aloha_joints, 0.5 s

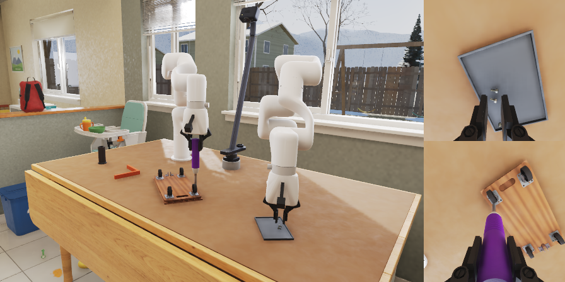R joints 44 21 9 91 -4 67 28, 425 120 223, 2 1 -100, 42 -91 0, 31. L joints -37 11 10 136 -4 32 1, 447 526 51, 0 0 -100, 41 -91 0, 17. Camera 1305 929 500, -76 -62 -21, -64 77 2
[-0.648, 0.197, 0.176, 2.381, -0.069, 0.566, 0.010, 0.19, 0.768, 0.365, 0.152, 1.589, -0.069, 1.176, 0.496, 0.35]

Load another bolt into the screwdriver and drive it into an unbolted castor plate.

[-0.648, 0.197, 0.176, 2.381, -0.069, 0.566, 0.011, 0.19, 0.770, 0.370, 0.151, 1.597, -0.072, 1.170, 0.500, 0.00]
